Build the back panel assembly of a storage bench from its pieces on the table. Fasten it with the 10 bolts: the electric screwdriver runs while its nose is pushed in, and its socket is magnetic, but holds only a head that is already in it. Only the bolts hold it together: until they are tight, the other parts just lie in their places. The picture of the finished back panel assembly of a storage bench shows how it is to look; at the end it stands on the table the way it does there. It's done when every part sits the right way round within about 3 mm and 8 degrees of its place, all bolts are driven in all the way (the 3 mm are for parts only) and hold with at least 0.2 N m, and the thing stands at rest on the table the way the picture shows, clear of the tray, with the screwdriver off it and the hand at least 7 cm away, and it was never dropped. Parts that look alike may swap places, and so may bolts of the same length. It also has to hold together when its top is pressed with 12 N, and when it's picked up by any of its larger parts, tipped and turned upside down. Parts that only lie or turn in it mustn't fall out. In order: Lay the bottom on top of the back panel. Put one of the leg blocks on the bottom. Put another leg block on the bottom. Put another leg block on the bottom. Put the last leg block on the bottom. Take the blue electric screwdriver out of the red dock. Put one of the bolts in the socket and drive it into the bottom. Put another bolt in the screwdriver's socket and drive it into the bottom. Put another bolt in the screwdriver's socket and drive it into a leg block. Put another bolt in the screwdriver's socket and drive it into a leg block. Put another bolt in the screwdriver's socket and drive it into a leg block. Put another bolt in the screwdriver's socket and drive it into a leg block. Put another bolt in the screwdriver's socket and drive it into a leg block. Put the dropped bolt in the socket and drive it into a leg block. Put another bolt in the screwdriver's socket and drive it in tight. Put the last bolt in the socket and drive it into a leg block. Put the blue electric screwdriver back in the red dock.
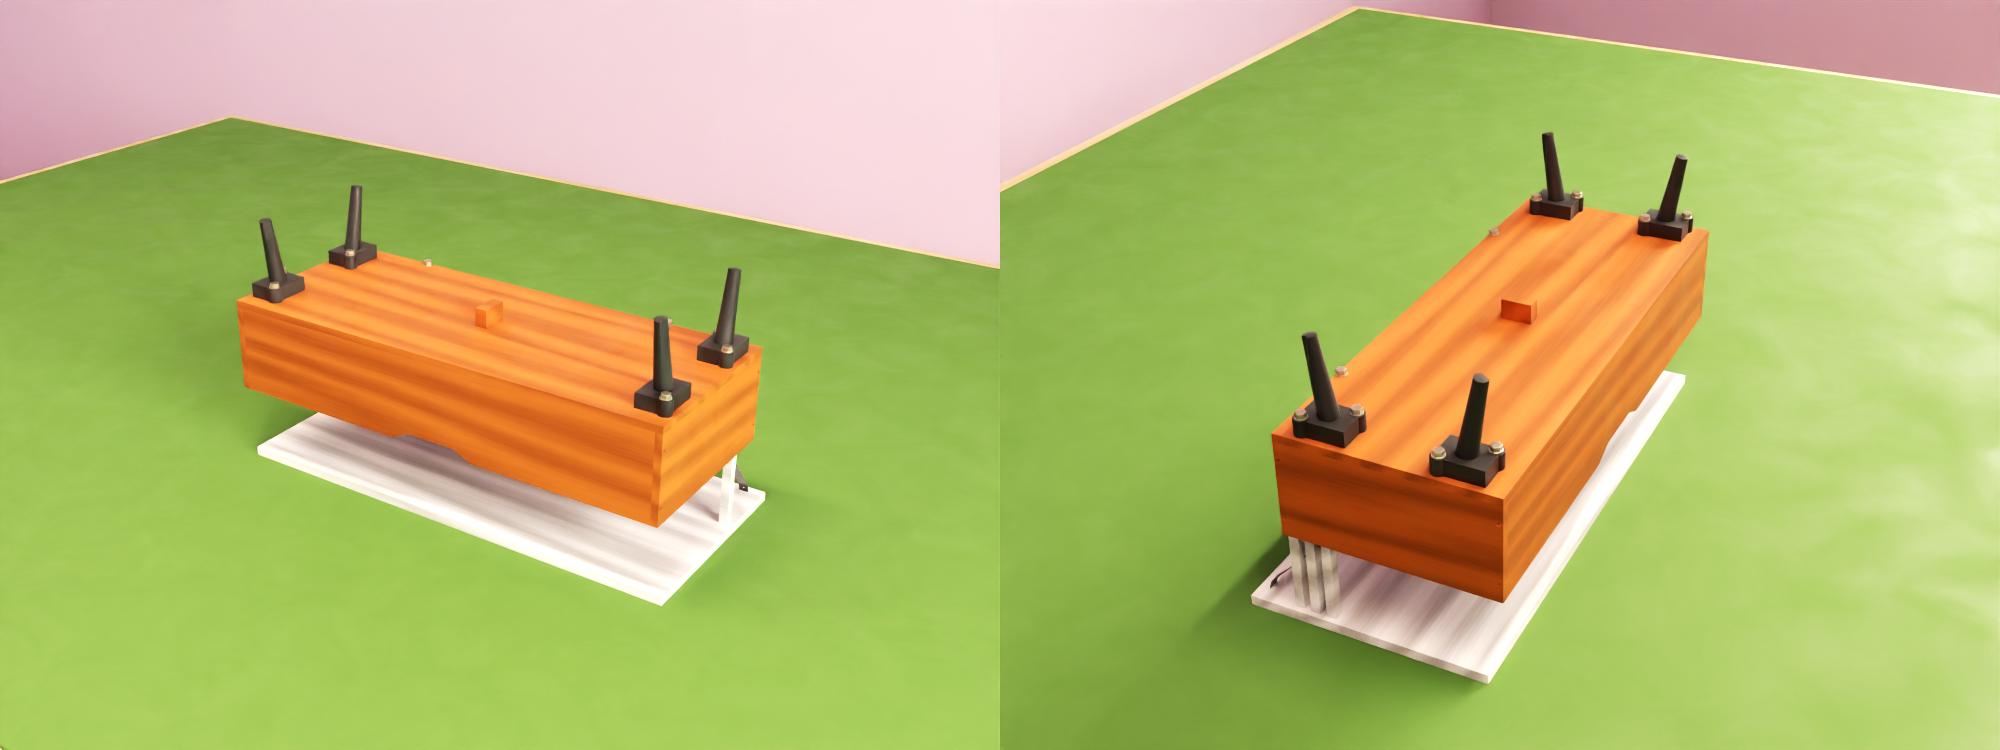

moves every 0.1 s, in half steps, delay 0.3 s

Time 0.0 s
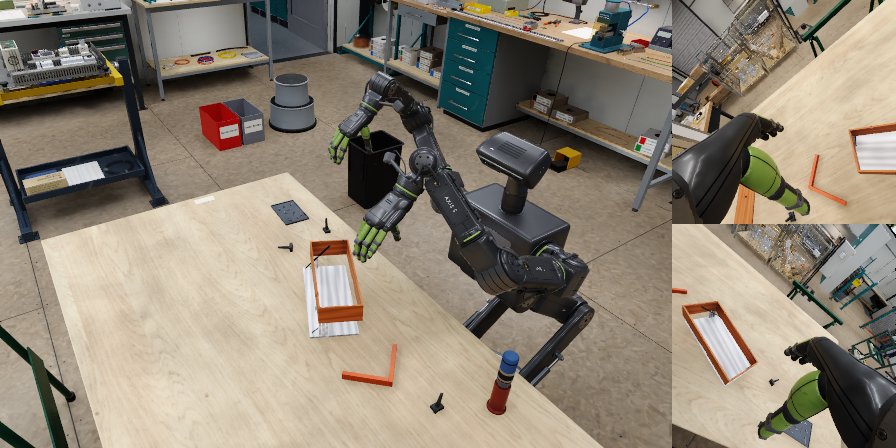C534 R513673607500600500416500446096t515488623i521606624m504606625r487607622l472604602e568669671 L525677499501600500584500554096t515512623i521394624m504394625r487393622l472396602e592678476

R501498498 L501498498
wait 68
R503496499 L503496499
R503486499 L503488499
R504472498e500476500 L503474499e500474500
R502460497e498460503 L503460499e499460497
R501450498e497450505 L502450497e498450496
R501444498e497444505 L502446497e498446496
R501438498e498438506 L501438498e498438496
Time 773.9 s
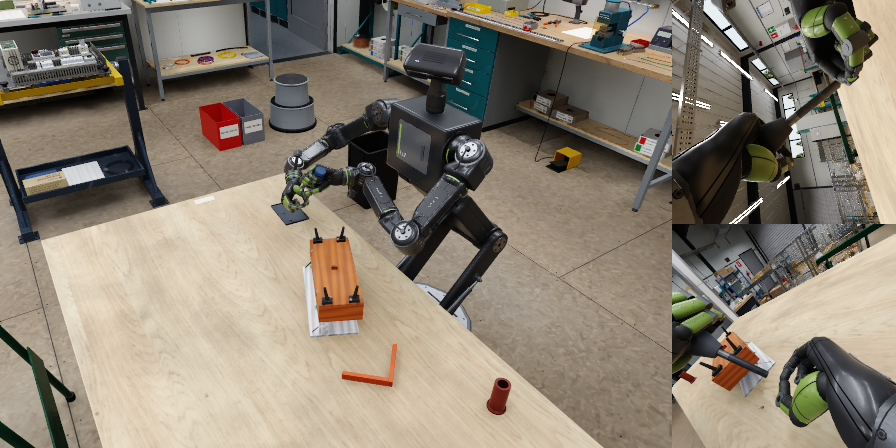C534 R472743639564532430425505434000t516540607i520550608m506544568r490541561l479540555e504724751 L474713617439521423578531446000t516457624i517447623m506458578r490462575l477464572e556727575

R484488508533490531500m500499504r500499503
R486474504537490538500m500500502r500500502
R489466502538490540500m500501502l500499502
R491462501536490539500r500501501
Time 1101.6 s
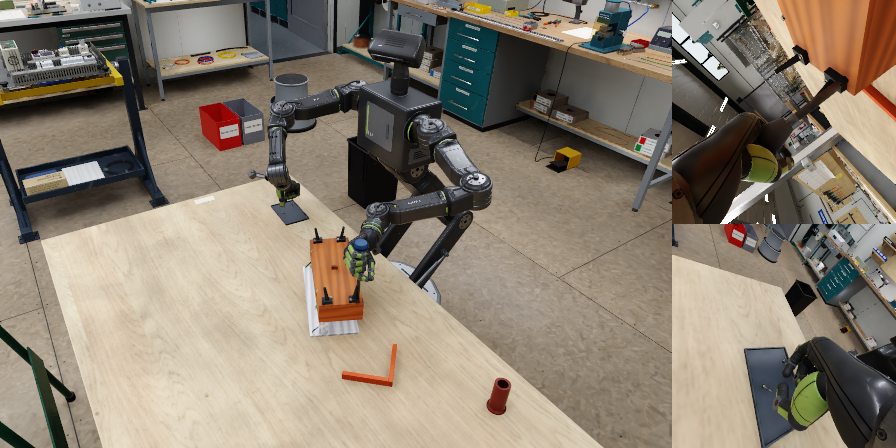C534 R453758670501600503521497598001t518535606i519559608m506544574r490540566l479539559e450685712 L521710508532509406594488531000t516457624i517448623m506458577r490462574l477464571e601685577

hold
hold
hold
hold
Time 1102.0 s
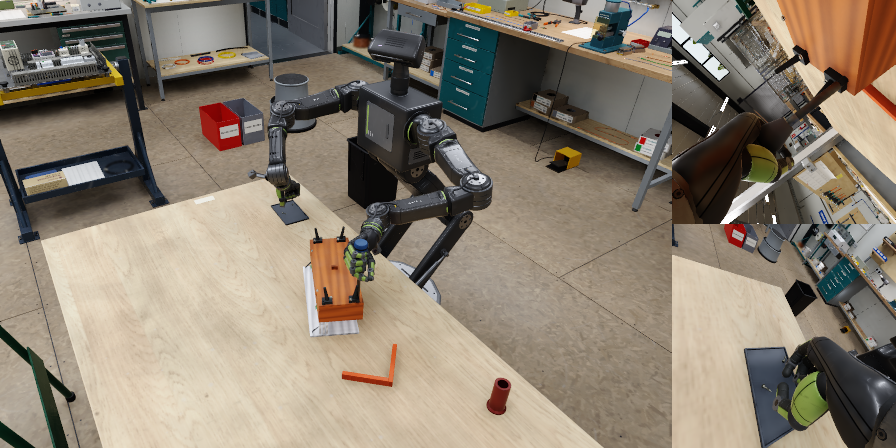C534 R453758670501600503521497598001t518535606i519559608m506544574r490540566l479539559e450685712 L521710508531509405595488530000t516457624i517448623m506458577r490462574l477464571e601685577

hold
hold
hold
hold
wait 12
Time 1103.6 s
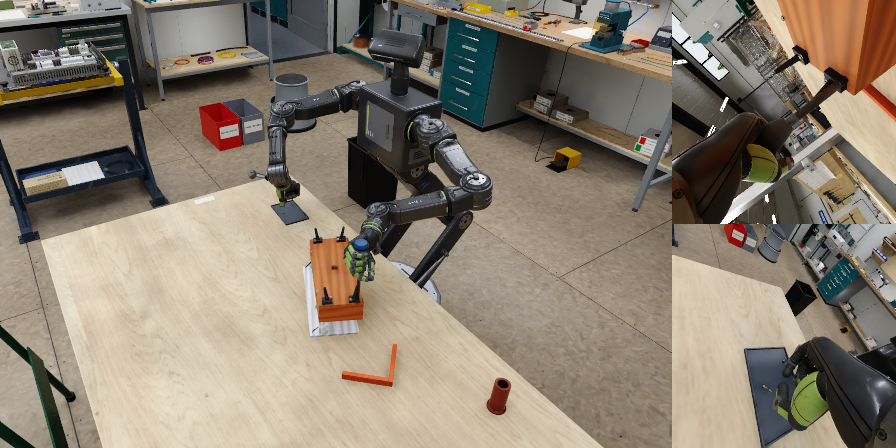C534 R453758670501600503521497598001t518535606i519559608m506544574r490540566l479539559e450685712 L521710508532509406594488531000t516457624i517448623m506458577r490462574l477464571e601685577

hold
hold
hold
hold
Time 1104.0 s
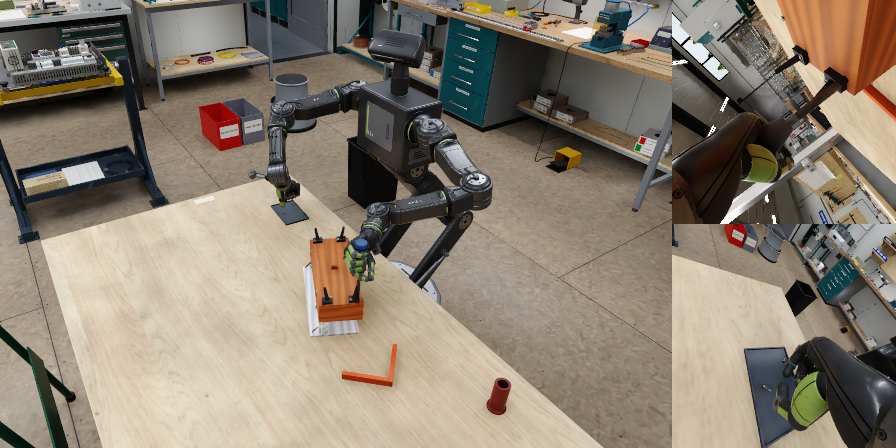C534 R453758670501600503521497598001t518535606i519559608m506544574r490540566l479539559e450685712 L521710508531509405595488530000t516457624i517448623m506458577r490462574l477464571e601685577

hold
hold
hold
hold
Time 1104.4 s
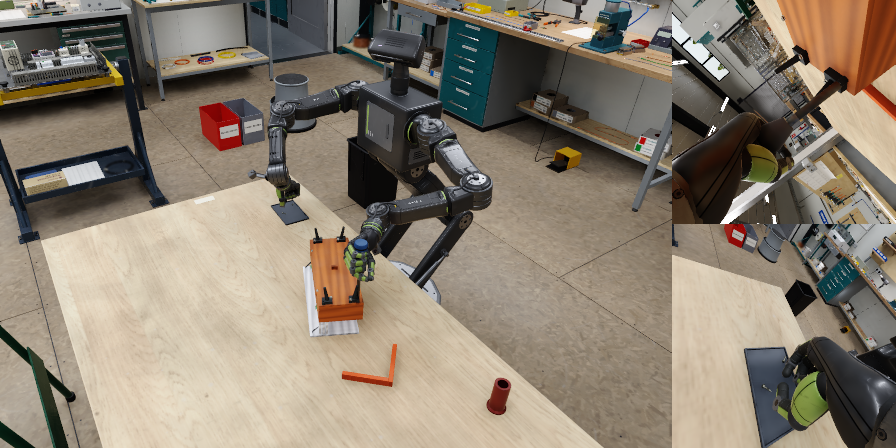C534 R453758670501600503521497598001t518535606i519559608m506544574r490540566l479539559e450685712 L521710508531509405595488530000t516457624i517448623m506458577r490462574l477464571e601685577

hold
hold
hold
hold
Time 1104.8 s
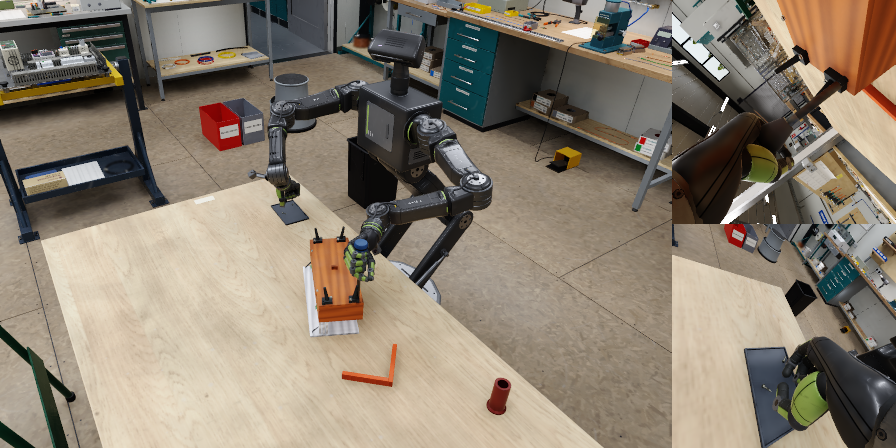C534 R453758670501600503521497598001t518535606i519559608m506544574r490540566l479539559e450685712 L521710508531509405595488530000t516457624i517448623m506458577r490462574l477464571e601685577

hold
hold
hold
hold
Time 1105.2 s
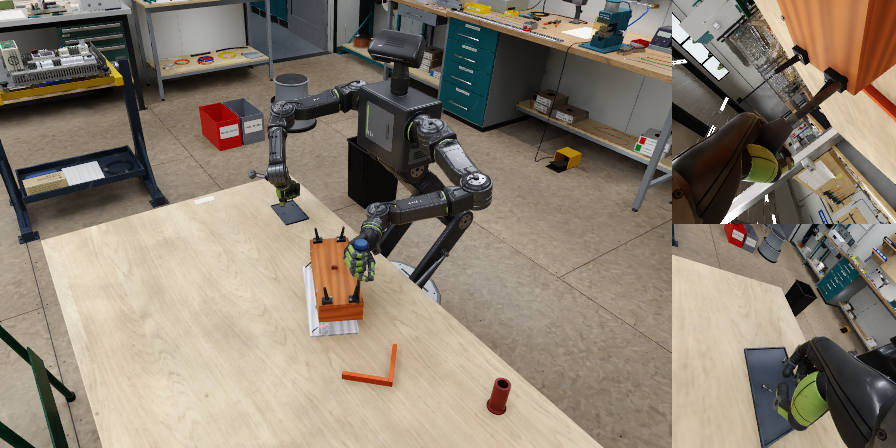C534 R453758670501600503521497598001t518535606i519559608m506544574r490540566l479539559e450685712 L521710508532509406594488531000t516457624i517448623m506458577r490462574l477464571e601685577

hold
hold
hold
hold
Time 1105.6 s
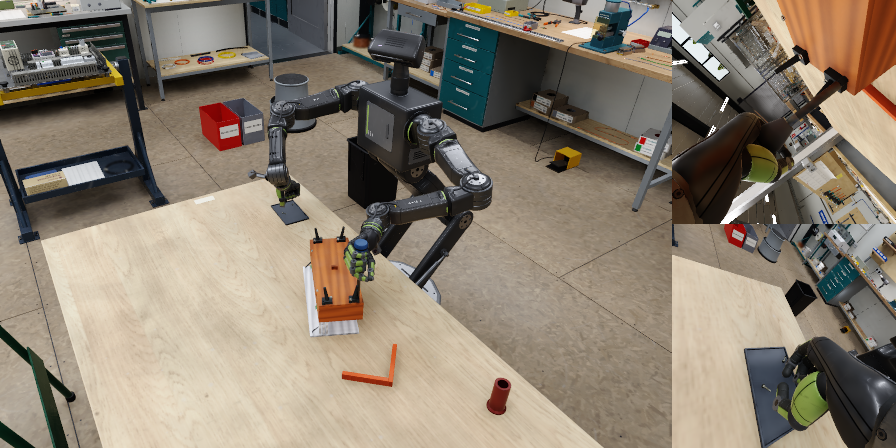C534 R453758670501600503521497598001t518535606i519559608m506544574r490540566l479539559e450685712 L521710508531509405595488530000t516457624i517448623m506458577r490462574l477464571e601685577

hold
hold
hold
hold
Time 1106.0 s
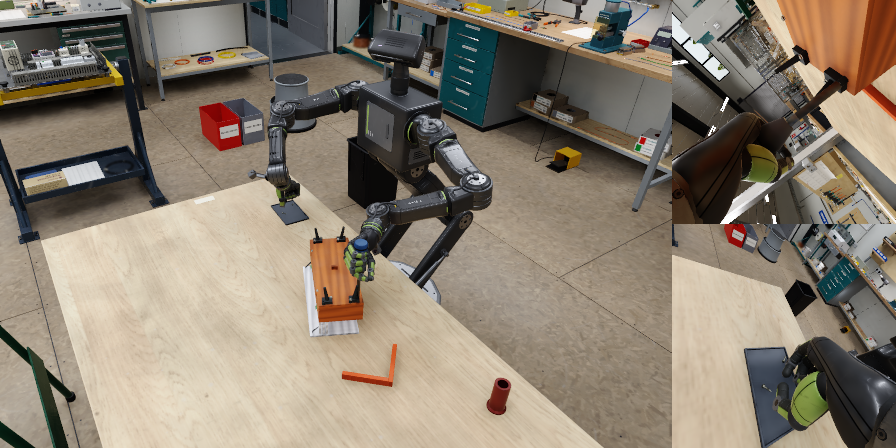C534 R453758670501600503521497598001t518535606i519559608m506544574r490540566l479539559e450685712 L521710508531509405595488530000t516457624i517448623m506458577r490462574l477464571e601685577

hold
hold
hold
hold
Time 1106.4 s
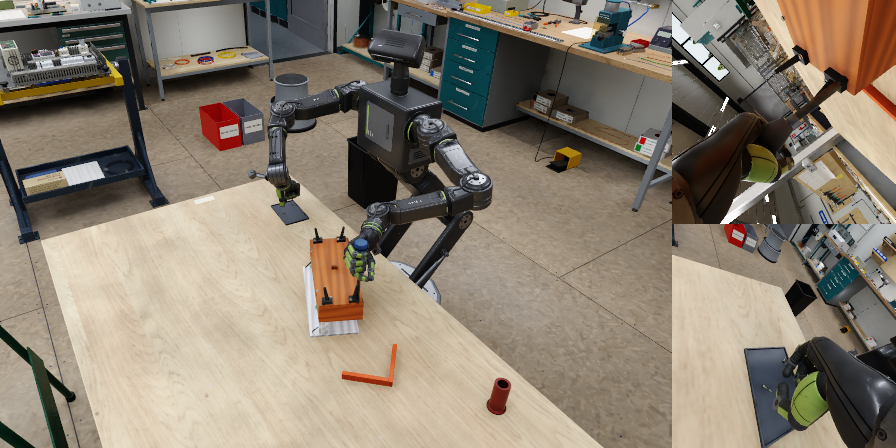C534 R453758670501600503521497598001t518535606i519559608m506544574r490540566l479539559e450685712 L521710508531509405595488530000t516457624i517448623m506458577r490462574l477464571e601685577

hold
hold
hold
hold
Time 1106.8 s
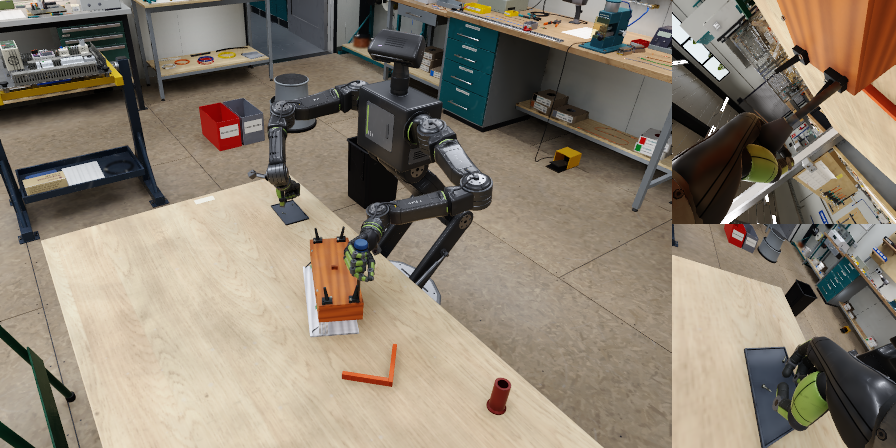C534 R453758670501600503521497598001t518535606i519559608m506544574r490540566l479539559e450685712 L521710508531509405595488530000t516457624i517448623m506458577r490462574l477464571e601685577

hold
R501500502
R501514502 L500500504
R501530502 L502496503
R501538502 L500496504
R500538500 L500496504497500499500
R501530502 L502494508494500501500
R502520503 L506492513489498505500
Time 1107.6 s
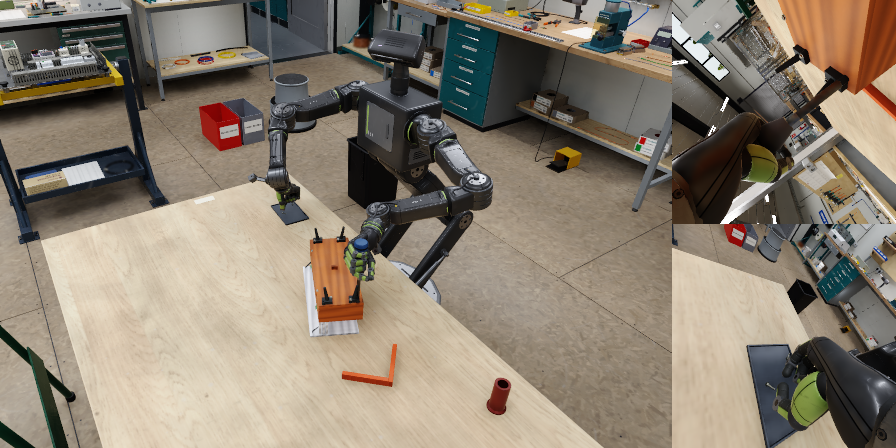C534 R453762670501600504521496598001t518535606i519559608m506544574r490540566l479539559e450687711 L521709508531509405595488530000t516457624i517448623m506458577r490462574l477464571e601685577

R502510503 L510492517484498508500
L514492522478498511500
L514492527475496513500
L514492527475496513500
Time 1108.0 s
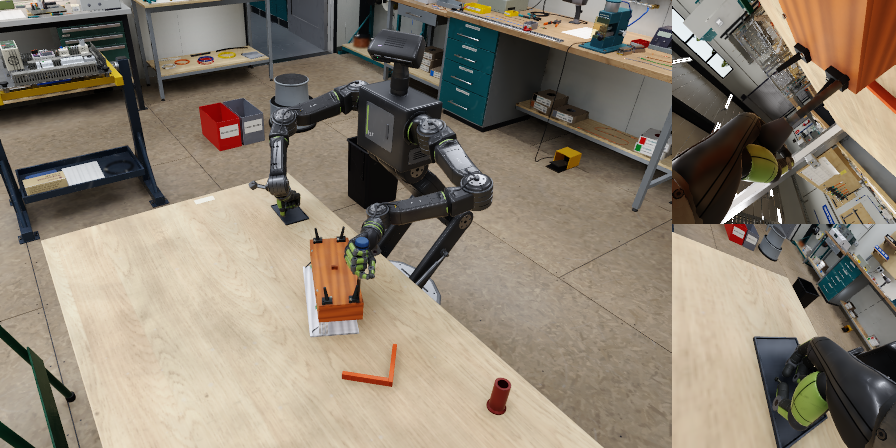C534 R453769670501600504521496598001t518535606i519559608m506544574r490540566l479539559e451692710 L522709509532504405594492532000t516457624i517448623m506458577r490462574l477464571e602685577

L514494527475496513500
L513496525475496513500
L511496522479496512500
L509496518483498510500t503486495
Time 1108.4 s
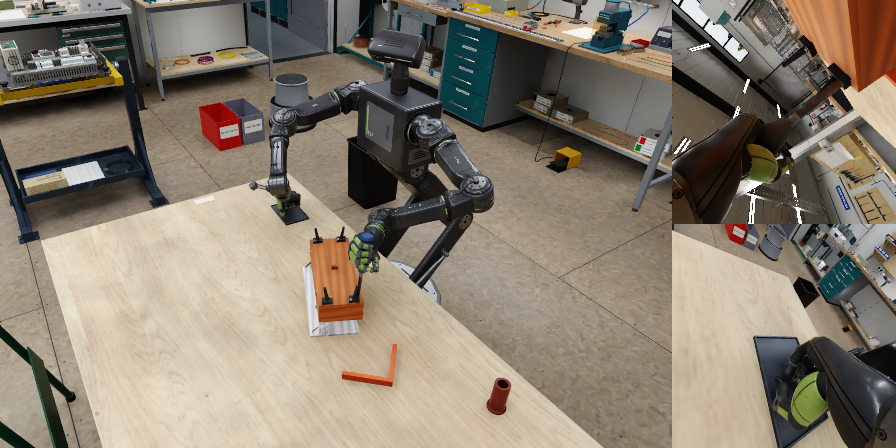C534 R453769670501600503521496598001t518535606i519559608m506544574r490540566l479539559e452692710 L525708515534491407594506534000t516457624i517448623m506458577r490462574l478464571e603687577

L506496513488498507500
L504494507495498503500
L502490503
L502488503
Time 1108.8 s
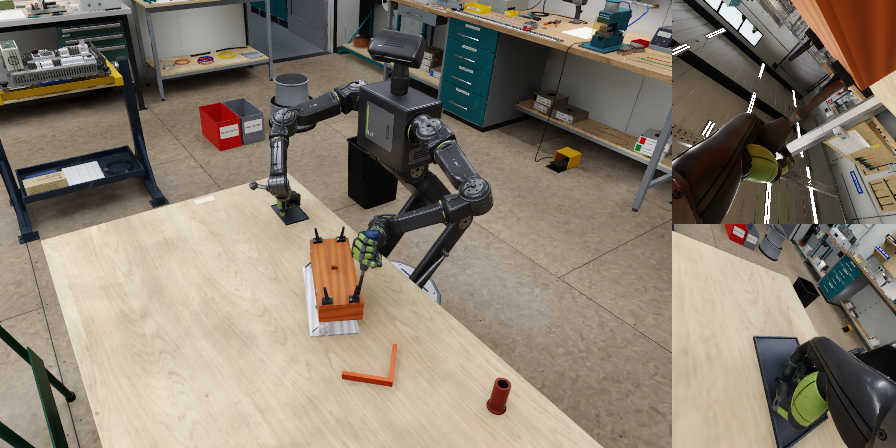C534 R453769670501600503521497598001t518535606i519559608m506544574r490540566l479539559e451692710 L527707519537480409592519533000t516457624i517448623m506458577r490462574l478464571e602690578

L503488505
L501490506
hold
hold
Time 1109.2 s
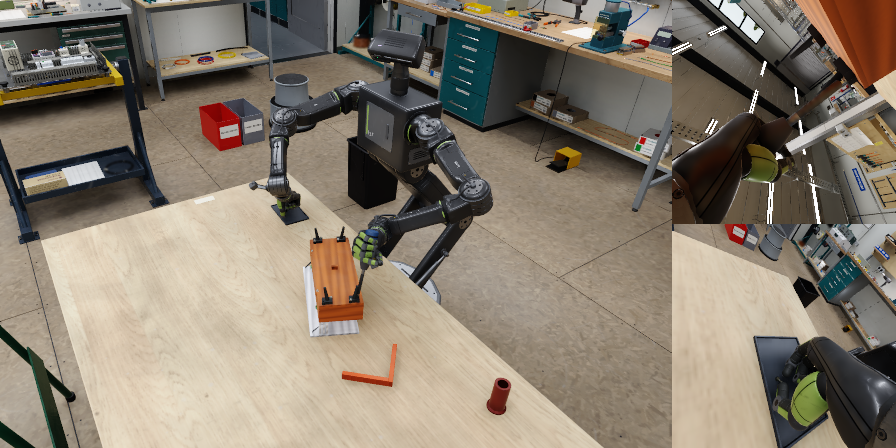C534 R453769670501600503521497598001t518535606i519559608m506544574r490540566l479539559e451692710 L528706520537479410592520534000t516458624i517448623m506458577r490462574l478464571e602690578

hold
hold
hold
hold
hold
hold
hold
Lt502485494
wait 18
R501500502
hold
R499500503
R499502503
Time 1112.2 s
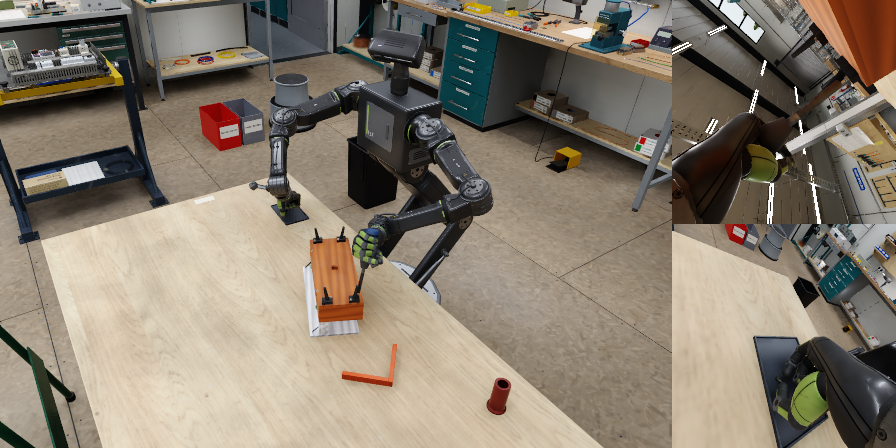C534 R453769670501600503521497598001t518535606i519559608m506544574r490540566l479539559e451692710 L528706520538479410592520534000t516457624i517448623m506458577r490462574l478464571e602690578

hold
R501500502
R502500503
hold
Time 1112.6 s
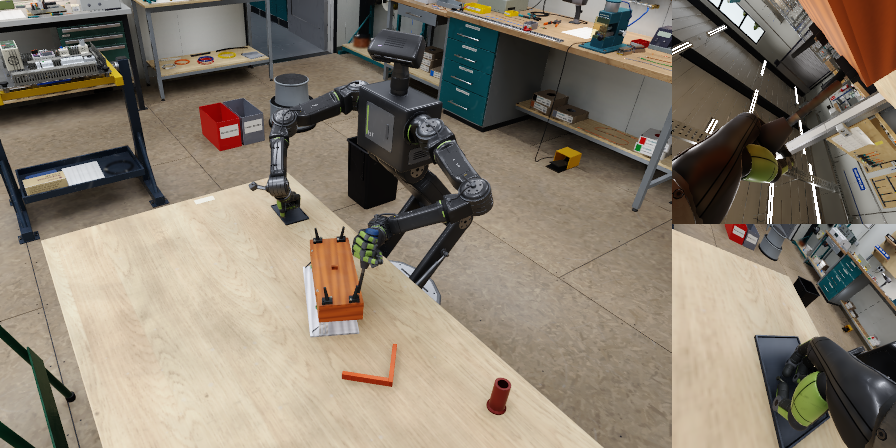C534 R453769670501600503521497598001t518535606i519559608m506544574r490540566l479539559e452692710 L528706520538479410592520534000t516457624i517448623m506458577r490462574l478464571e602690578

Rt500499501
Ri499501501
Rt500504501i500496501
R501502502
R501502502t500504500i501495500
R499500503i501495500
Rt500503500
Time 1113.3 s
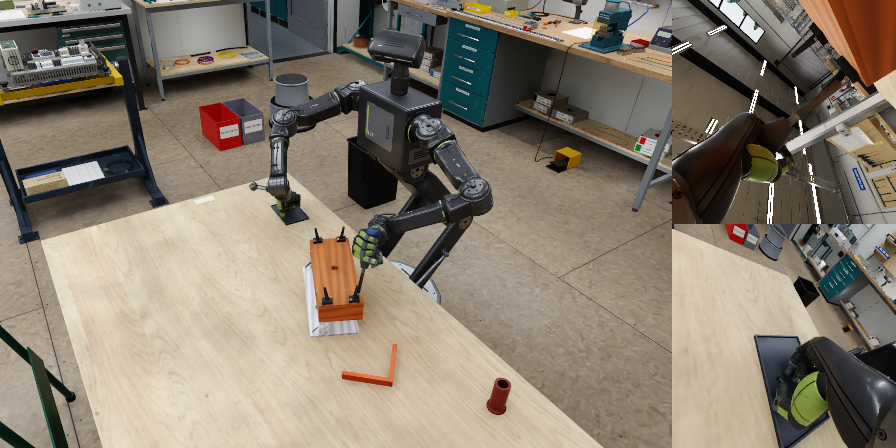C534 R453769670501600503521497598000t518537606i518557608m506544574r490540566l479539559e452693710 L528706520538479410592520534000t516457624i517448623m506458577r490462574l478464571e602690578

hold
Rt500500499i500499499
Rt500502497i500496497m500500497r500501498l500500498
Rt500503497r500500497l501500497
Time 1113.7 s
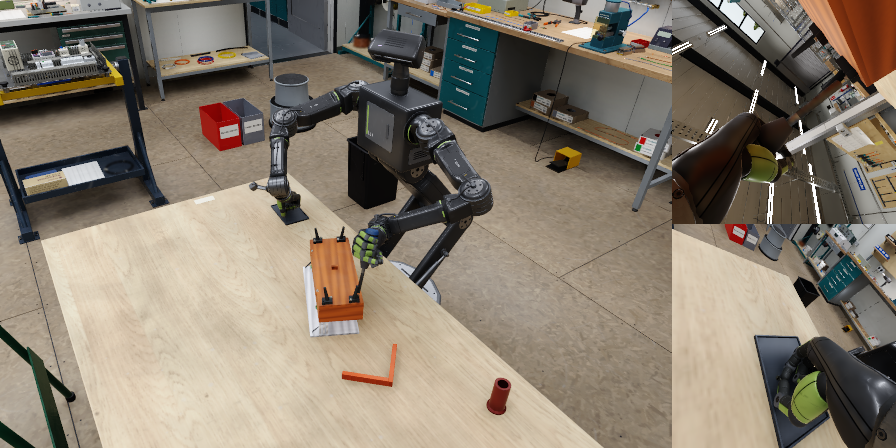C534 R453769670501600503521496598000t518540607i519553608m506544574r490540566l479539559e452693710 L528706520538479410592520534000t516457624i517448623m506458577r490462574l478464571e602690578

R501500502i501496498m500500497
Rm500500497r500500497l501501497 L502494503
Rm500500497r500500497e516584526
Rt500503499i500497499m500500497l500500498
